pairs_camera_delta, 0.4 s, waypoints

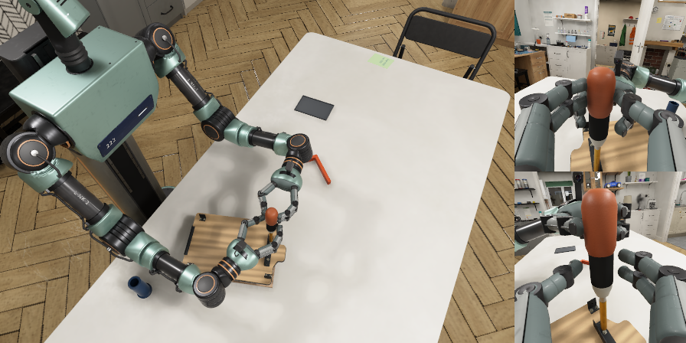R 34 149 946, 66 -63 42, 75 53 -39, 42, tips 0 -30 145, 12 29 147, -12 29 147. L 43 113 914, -37 78 -50, -93 -30 23, 27, tips 0 23 144, 12 -21 146, -12 -21 146. Base. Camera 1088, -5 -56 -83

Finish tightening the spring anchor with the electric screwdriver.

R: position x=+0 y=+2 z=+0 grip=-16 thumb thumb_x=+0 thumb_y=+8 thumb_z=+0 index index_x=+0 index_y=-9 index_z=+0 middle middle_x=+0 middle_y=-10 middle_z=+0 | L: position x=+0 y=+2 z=-1 grip=-15 thumb thumb_x=+0 thumb_y=-32 thumb_z=-16 index index_x=+0 index_y=+26 index_z=-10 middle middle_x=+0 middle_y=+25 middle_z=-11 | base forward=+0 left=+0 turn_left=+0.0
